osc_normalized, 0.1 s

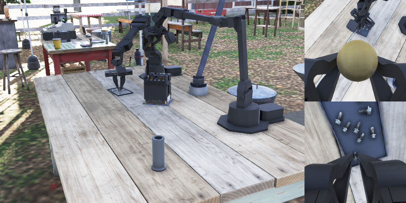R 401 -187 34, 0 -3 -100, -99 12 0, 10. L 316 36 287, 27 -47 -84, -86 -50 1, 35. Camera 897 1484 525, -36 -88 -31, -92 39 -2

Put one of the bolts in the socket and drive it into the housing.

[0.000, 0.000, 0.000, 0.000, 0.000, 0.000, 0.70, 0.006, -0.007, -0.028, 0.013, 0.008, -0.002, 0.24]
